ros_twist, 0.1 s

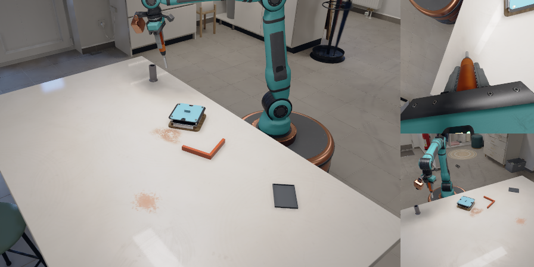R 666 -89 1018, -16 -3 -99, 47 88 -10, 31. Base. Camera 948 1628 1691, -22 -79 -57, -96 27 0

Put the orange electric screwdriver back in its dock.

twist: {linear: {x: 0.038, y: -0.192, z: -0.001}, angular: {x: 0.05, y: -0.22, z: -0.01}}
gripper: {position: 0.000}
cmd_vel: {linear: {x: 0.000, y: 0.000}, angular: {z: 0.00}}
